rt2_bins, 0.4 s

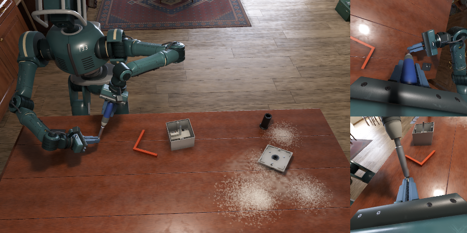R 475 115 138, -42 69 -58, 85 52 0, 4. L 428 193 279, 26 -43 -87, -7 -90 42, 29. Base. Camera 1171 470 1121, -64 2 -77, 4 100 -1

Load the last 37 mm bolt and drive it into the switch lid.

0 127 131 134 128 128 128 255 128 128 128 128 128 128 255 128 128 128
